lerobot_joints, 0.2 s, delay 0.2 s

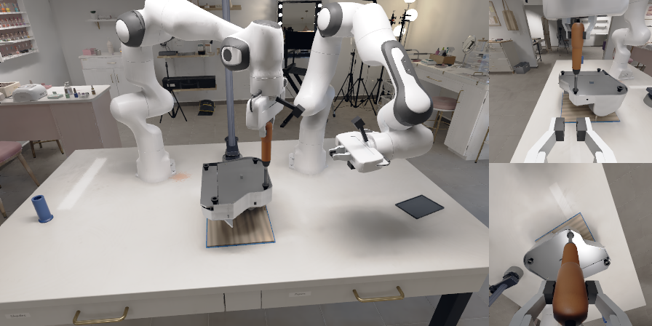R joints 33 11 15 100 -3 69 -11, 481 91 371, 1 1 -100, 87 -50 0, 35. L joints -50 7 32 137 69 93 36, 501 299 289, 0 -99 -11, -100 0 0, 14. Camera 1289 -27 695, -88 6 -47, 7 100 -2
{"right_j1.pos": 32.9, "right_j2.pos": 10.6, "right_j3.pos": 15.2, "right_j4.pos": 99.7, "right_j5.pos": -2.8, "right_j6.pos": 69.4, "right_j7.pos": -11.1, "right_grip.pos": 43, "left_j1.pos": -50.3, "left_j2.pos": 7.1, "left_j3.pos": 31.7, "left_j4.pos": 136.9, "left_j5.pos": 68.9, "left_j6.pos": 93.2, "left_j7.pos": 35.9, "left_grip.pos": 17}

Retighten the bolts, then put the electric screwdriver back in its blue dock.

{"right_j1.pos": 32.9, "right_j2.pos": 10.7, "right_j3.pos": 15.2, "right_j4.pos": 99.9, "right_j5.pos": -2.9, "right_j6.pos": 69.2, "right_j7.pos": -11.1, "right_grip.pos": 31, "left_j1.pos": -50.3, "left_j2.pos": 7.1, "left_j3.pos": 31.7, "left_j4.pos": 136.8, "left_j5.pos": 68.9, "left_j6.pos": 93.2, "left_j7.pos": 35.9, "left_grip.pos": 17}
